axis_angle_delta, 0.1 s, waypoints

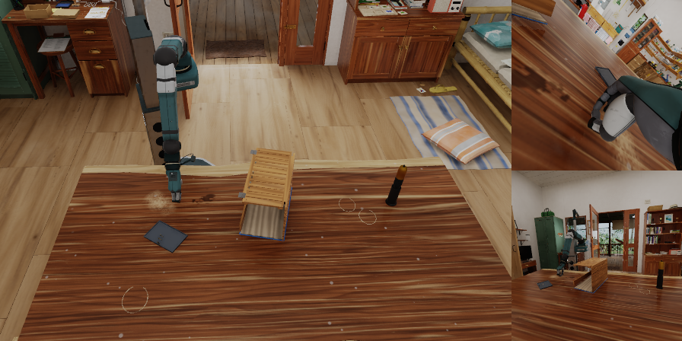R -111 -640 10, -1 -14 -99, -32 -94 13, 0, tips 17 39 106, 19 52 108, 7 43 72. Base. Camera -212 -1828 1282, 26 68 -69, 94 -35 1

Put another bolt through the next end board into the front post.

position: 0.0 0.0 3.0; rotation: 0.20 0.30 -0.93 1.0; thumb: 0.0 0.2 0.0; index: 0.0 -0.1 -0.1; middle: 0.0 0.0 0.0
base: 0.1 0.0 0.0
